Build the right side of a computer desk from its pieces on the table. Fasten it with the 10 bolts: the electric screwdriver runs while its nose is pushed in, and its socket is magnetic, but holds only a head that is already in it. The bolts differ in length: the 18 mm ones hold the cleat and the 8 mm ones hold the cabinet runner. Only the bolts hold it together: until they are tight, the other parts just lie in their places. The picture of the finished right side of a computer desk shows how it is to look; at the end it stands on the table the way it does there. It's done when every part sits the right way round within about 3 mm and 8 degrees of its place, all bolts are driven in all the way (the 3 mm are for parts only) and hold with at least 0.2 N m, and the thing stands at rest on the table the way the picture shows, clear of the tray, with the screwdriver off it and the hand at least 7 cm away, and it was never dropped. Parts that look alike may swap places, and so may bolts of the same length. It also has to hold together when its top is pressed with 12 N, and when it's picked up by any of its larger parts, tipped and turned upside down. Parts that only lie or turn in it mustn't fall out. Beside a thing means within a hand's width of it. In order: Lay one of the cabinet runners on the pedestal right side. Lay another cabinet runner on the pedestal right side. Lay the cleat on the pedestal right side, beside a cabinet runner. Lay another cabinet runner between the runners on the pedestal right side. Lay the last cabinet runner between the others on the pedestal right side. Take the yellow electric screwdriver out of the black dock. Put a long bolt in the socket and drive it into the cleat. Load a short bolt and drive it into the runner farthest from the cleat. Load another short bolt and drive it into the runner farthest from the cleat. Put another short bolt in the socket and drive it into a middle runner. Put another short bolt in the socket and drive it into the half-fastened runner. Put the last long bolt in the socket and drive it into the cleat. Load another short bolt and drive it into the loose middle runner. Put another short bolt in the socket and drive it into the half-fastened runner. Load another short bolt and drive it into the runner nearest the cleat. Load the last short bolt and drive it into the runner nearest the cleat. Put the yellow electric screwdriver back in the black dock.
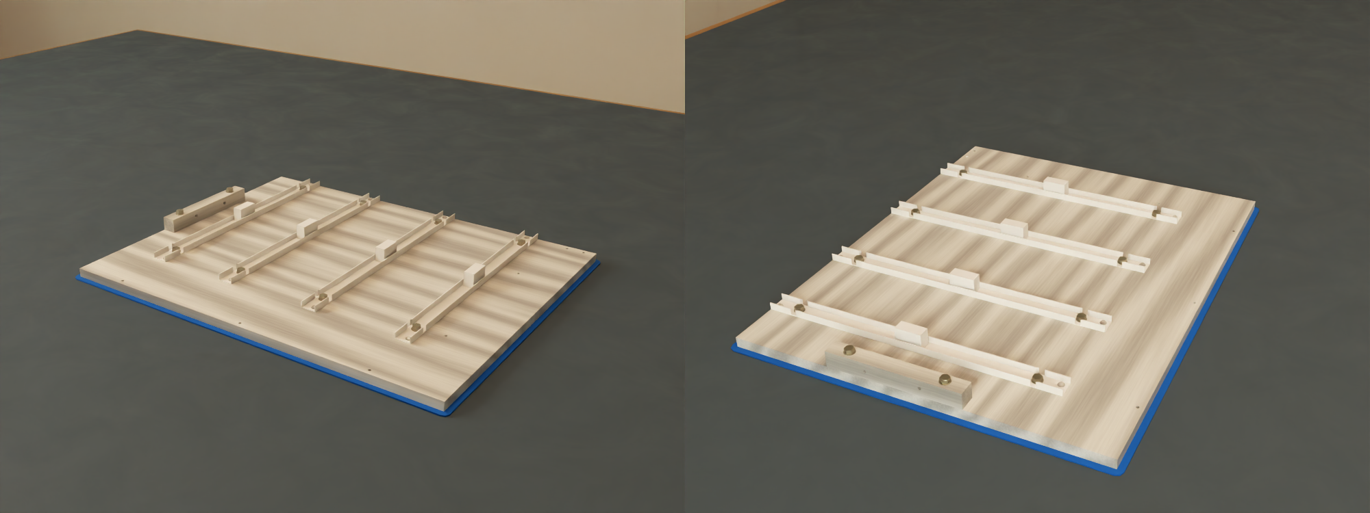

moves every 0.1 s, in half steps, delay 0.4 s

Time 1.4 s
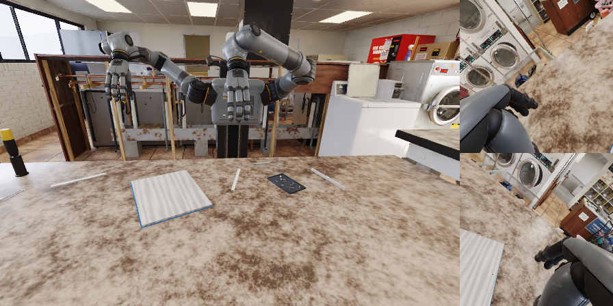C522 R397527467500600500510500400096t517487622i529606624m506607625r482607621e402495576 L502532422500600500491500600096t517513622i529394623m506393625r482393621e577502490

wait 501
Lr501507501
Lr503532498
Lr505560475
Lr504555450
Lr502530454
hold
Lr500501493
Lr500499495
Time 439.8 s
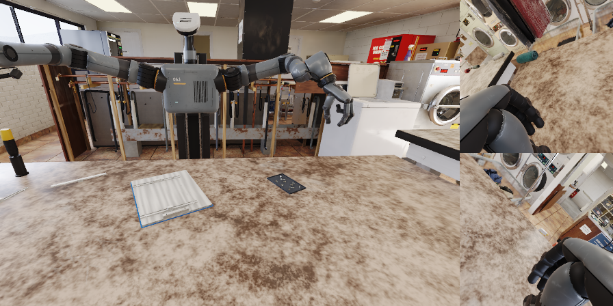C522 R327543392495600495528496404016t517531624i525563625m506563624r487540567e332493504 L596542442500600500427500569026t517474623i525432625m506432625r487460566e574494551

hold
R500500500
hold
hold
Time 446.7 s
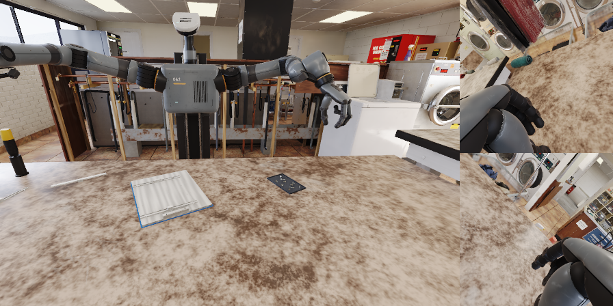C522 R322543395495600495525496403060t517495624i529601625m506543584r487540567e331493508 L592542437500600500429500571026t517474623i525432625m506432625r487460566e574496547

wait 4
R497504501500504500500t500504501i499491501
R493512505500514500500t500510502i498486502
R487524509500526500500t500511501i499486498
R480536515501540498500t500512500i499488493
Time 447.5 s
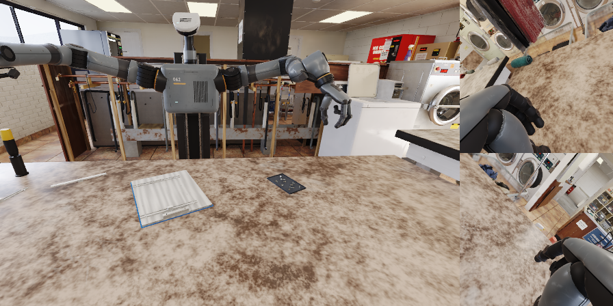C522 R322543395495600495525496403071t517487622i529605624m506544575r487540567e331493508 L592542437500600500429500571026t517474623i525432625m506432625r487460566e574496547

R476544517501552498500t500511494i499489487
R474548516501556498500t500513487i499489487
R472552516501558498500t500512485i499490491
R472556516498560499500t500510490i499490497
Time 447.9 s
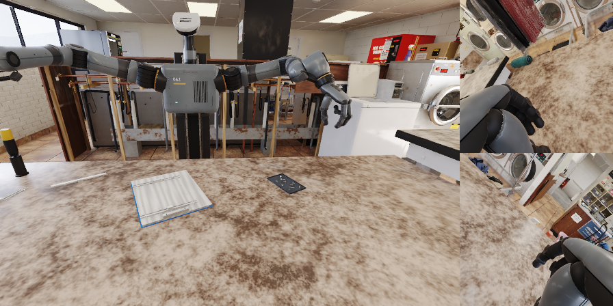C522 R320547397494600496511497401052t517498624i527589624m506544575r487540567e330493511 L592542437500600500429500571026t517474623i525432625m506432625r487460566e574496547

R472556516498560499500t500510495i499494499
R472554516499560497500t500510499i499495500
R470554516499560497500t500508500
R470554516500560500500t501501499i500495498m500500499r500500499
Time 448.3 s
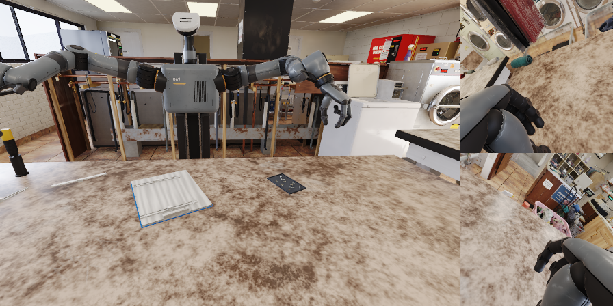C522 R314558400495600499468498405028t517514610i526574609m506544575r487540567e329495513 L592542437500600500429500571026t517474623i525432625m506432625r487460566e574496547

R472554517500560500500t501507497i499488495m500500497r500500497
R473554520498560499500t502516494i499482491
R472554522498558499500t502519493i499483491m500500497r500500497e513516464
R472552522498558499500t499496503i501509505m500500502r500500502
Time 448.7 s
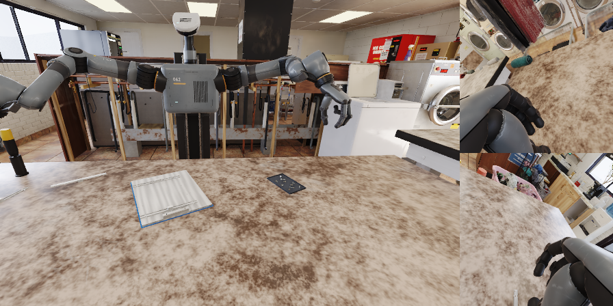C522 R308570404496600501429498429015t517525608i526568609m506544575r487540567e329498508 L592542437500600500429500571026t517474623i525432625m506432625r487460566e574496547

R473550518498560499500t499490503i501513507r500500503
R472554517500560500500t499490504i501512506
R470558516500558500500
R470564516498556499500
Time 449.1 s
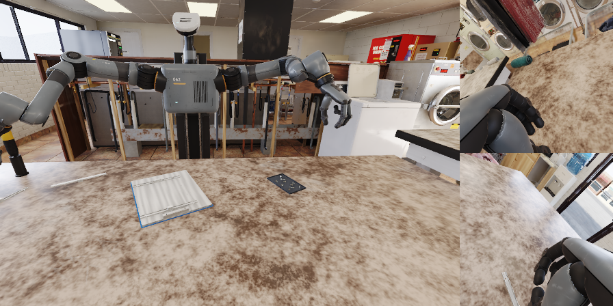C522 R303581408498600501407498462000t519538603i525551601m506544572r487540564e331501503 L592542437500600500429500571026t517474623i525432625m506432625r487460566e574496547

R474568516498548499500
R484568510500534500500
R493562505500518500500
R498550504499506502500
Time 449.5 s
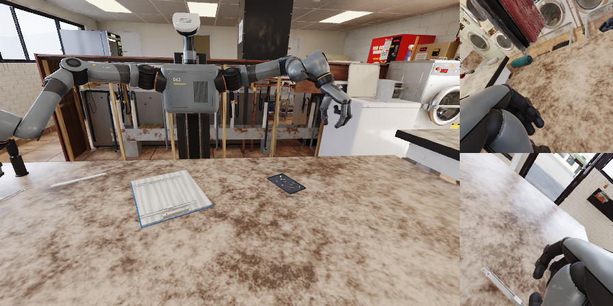C522 R295595412499600501401499512010t518528607i526565609m506544575r487540566e337512490 L592542437500600500429500571026t517474623i525432625m506432625r487460566e574496547

R500532504
R501514503
hold
hold
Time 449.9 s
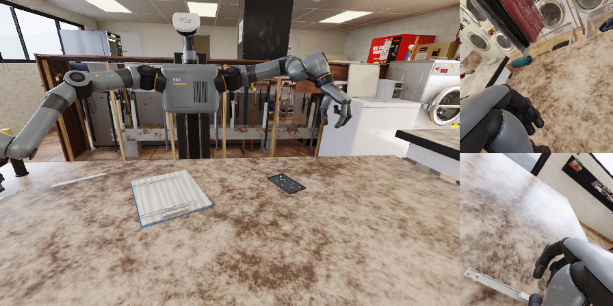C522 R292608413500600500406500534010t517528608i526565609m506544575r487540566e342521484 L592542437500600500429500571026t517474623i525432625m506432625r487460566e574496547

hold
hold
hold
hold
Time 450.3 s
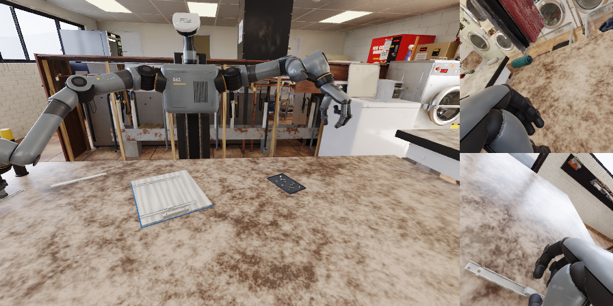C522 R292612414499600500406499534010t517528608i526565609m506544575r487540566e344524484 L592542437500600500429500571026t517474623i525432625m506432625r487460566e574496547

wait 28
R499504502
R497514505
R497522507
R497524507
R499522506
R500518504
R501512503
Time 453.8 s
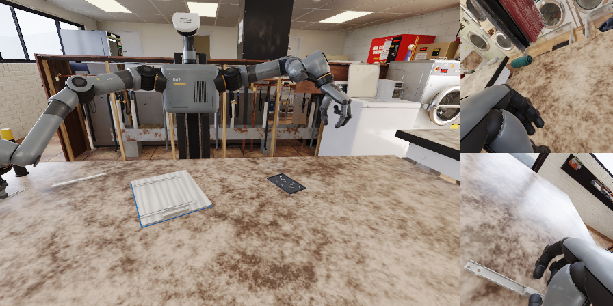C522 R292614415500600500406499534010t517528608i526565609m506544575r487540566e344526484 L592542437500600500429500571026t517474623i525432625m506432625r487460566e574496547

R502506501
hold
hold
hold
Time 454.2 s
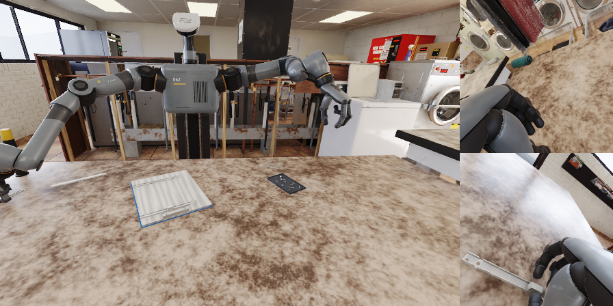C522 R292618416500600500406500534010t517528608i526565609m506544575r487540566e344528484 L592542437500600500429500571026t517474623i525432625m506432625r487460566e574496547

Rt500503500i500497500
Rt500505500i500495500
hold
Ri500495500
Ri500495500
hold
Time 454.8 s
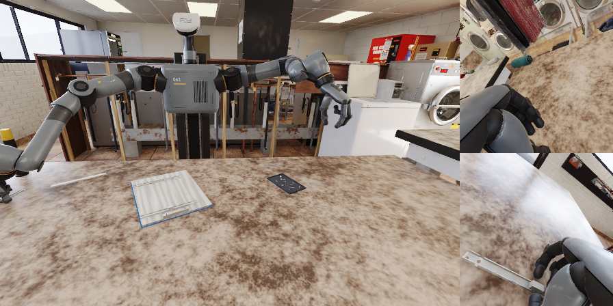C522 R292619416499600500406499534008t518529607i525564609m506544575r487540566e345528484 L592542437500600500429500571026t517474623i525432625m506432625r487460566e574496547

Rt500502500i500495500
Rt500498500i500500501
Rt500501499i500499499
Rt500503499i500498498m500500497r500500497
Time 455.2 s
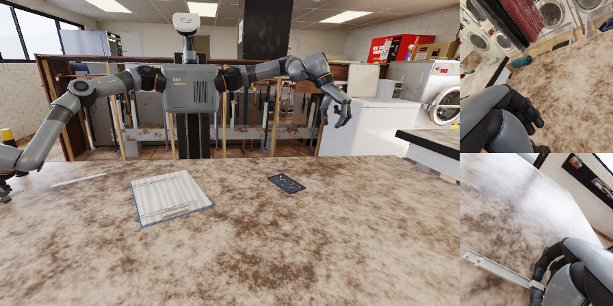C522 R292619416499600500406499534002t518533607i525558609m506544575r487540566e345528484 L592542437500600500429500571026t517474623i525432625m506432625r487460566e574496547

Rt500503499
Rt500503499i500497499m500500497r500500497
Rm500500497r500500497
Rm500500497
R500500500i500496499m500500497r500501498
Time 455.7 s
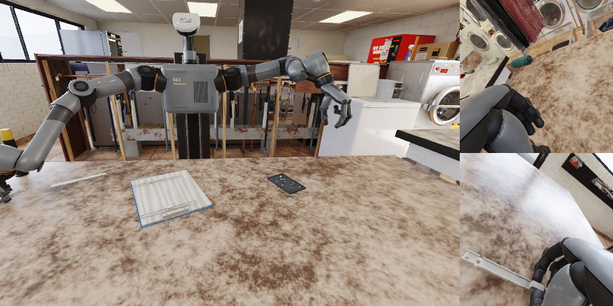C522 R292619416499600500406499534000t517533607i525557608m506544572r487540564e345528484 L592542437500600500429500571026t517474623i525432625m506432625r487460566e574496547

R500488500r500501498e496482500
R500470500t501503499
R502446501t501504499i500496498m500500499
R506428501500498500500t501505498i500495497m500500498r500501499
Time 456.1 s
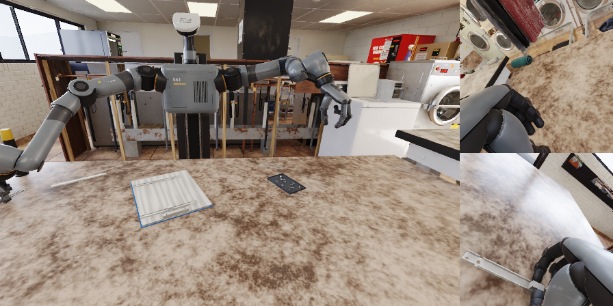C522 R292619416499600500406499534000t517533607i525556609m506544569r487541561e345528484 L592542437500600500429500571026t517474623i525432625m506432625r487460566e574496547

R529430501500488500500t501506498i500494497m500500497r500501498
R553442501500478500500r500501498
R575464501501468498500m500501498r500501498
R589482499501462498500e481462531
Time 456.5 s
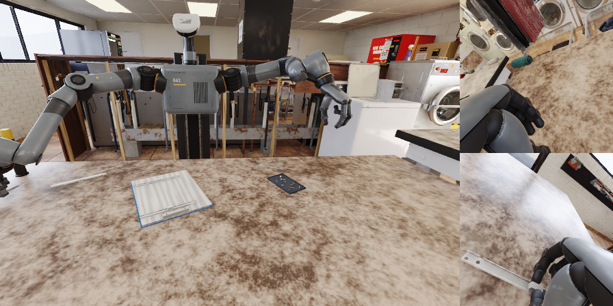C522 R293608416499600500406499533000t517533607i525556609m506544567r487542560e340519487 L592542437500600500429500571026t517474623i525432625m506432625r487460566e574497547

R597494496501458498500r500500499
R602500496501456498500m500500499
R603502499500456500500
R601500498500456500500
